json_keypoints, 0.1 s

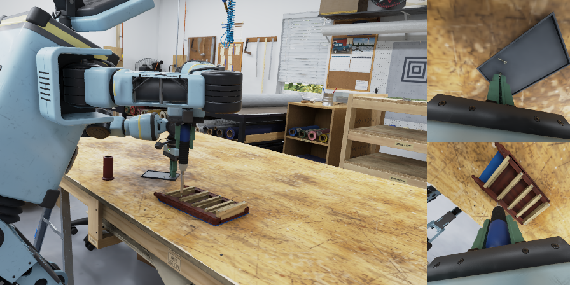R 389 -232 216, 0 0 -100, 87 -49 0, 32. L 571 65 15, 0 0 -100, 15 99 0, 2. Base. Camera -310 -1119 447, 67 72 -19, 74 -67 6
{"right": {"points": [389.5, -231.8, 335.8, 366.6, -219.1, 215.9, 411.7, -244.7, 215.7]}, "left": {"points": [571.0, 64.2, 135.1, 572.5, 75.6, 15.1, 569.1, 53.7, 15.0]}, "base": [0.0, 0.0, 0.000]}

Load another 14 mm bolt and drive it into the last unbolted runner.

{"right": {"points": [390.6, -231.0, 335.8, 381.4, -226.0, 215.8, 398.9, -235.9, 215.8]}, "left": {"points": [570.6, 64.5, 135.0, 572.4, 76.5, 15.0, 568.8, 53.3, 14.9]}, "base": [0.0, 0.1, 0.000]}
